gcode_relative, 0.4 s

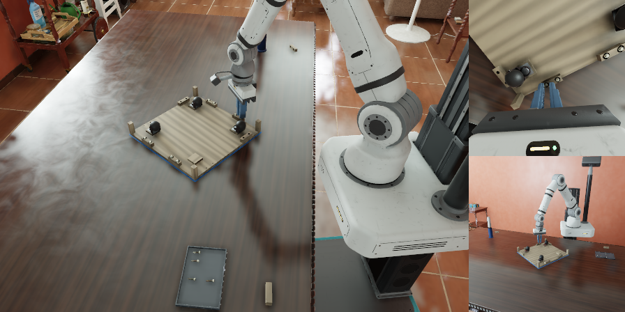R 361 -343 43, 0 0 -100, 32 -95 0, 10. Base. Camera 486 645 776, -7 -73 -68, -99 10 0

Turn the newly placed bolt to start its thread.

G91 G1 X0.1 Y0.7 Z-2.8 A0.0 B0.0 C0.0 S1.9
